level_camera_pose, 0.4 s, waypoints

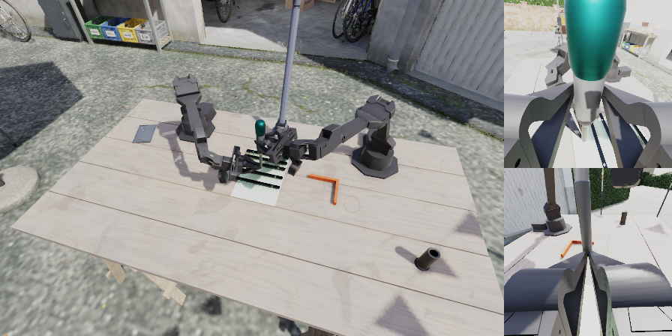R 1 728 680, 96 26 -5, -5 0 -100, 1. L 9 594 681, -80 26 54, 56 0 83, 29. Camera 1683, -2 73 68, 100 3 0
R500682420596526495495500400001 L502649420420526554556500583029

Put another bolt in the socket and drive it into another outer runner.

R500682420596527502502500400000 L503648421424526560562501578019
